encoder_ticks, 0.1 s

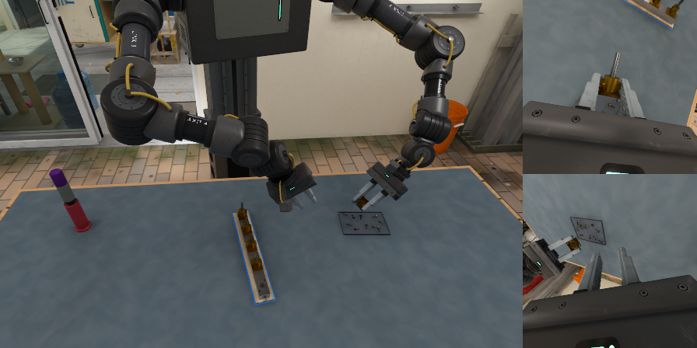R joints 66 19 -94 89 -46 -8 -18, 485 18 179, 0 55 -83, -21 -82 -54, 26. L joints 61 42 -107 78 -23 25 -136, 490 209 109, 0 -72 -69, -99 -8 9, 30. Torso joints 902. Camera 1005 -327 777, -71 29 -64, 37 93 1
2797,2260,974,3062,1529,1960,1848,26,2745,2531,828,2936,1784,2333,498,30,902

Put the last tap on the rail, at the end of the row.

2793,2261,967,3075,1577,1968,1743,26,2695,2501,865,2931,1852,2378,479,0,902
